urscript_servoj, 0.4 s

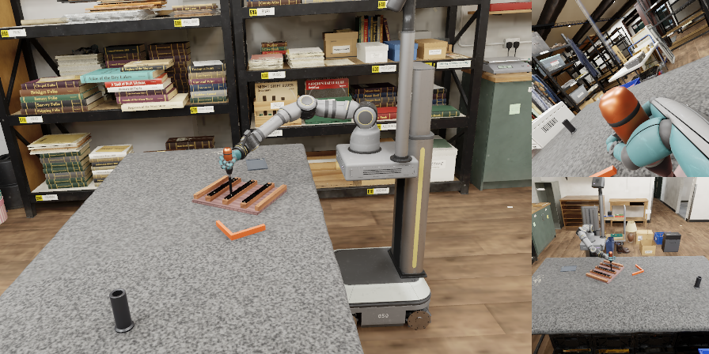R joints 12 77 55 61 54 24 -33, 645 331 170, -15 97 -19, 99 14 -6, 0, tips 13 33 102, 17 38 104, 4 34 101. Torso joints 496. Base. Camera 463 1945 743, 2 -93 -36, -100 0 -6
servoj([0.2144, 1.3360, 0.9598, 1.0606, 0.9390, 0.4268, -0.5836])
rq_move(255)
set_thumb([0.013, 0.033, 0.102])
set_index([0.017, 0.038, 0.104])
set_middle([0.004, 0.034, 0.101])
set_torso([0.496])
set_base([0.000, 0.000, 0.0000])

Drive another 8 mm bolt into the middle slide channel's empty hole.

servoj([0.1956, 1.3475, 0.9429, 1.0246, 0.9305, 0.4416, -0.5685])
set_thumb([0.018, 0.052, 0.094])
set_index([0.015, 0.016, 0.090])
set_middle([0.004, 0.032, 0.100])
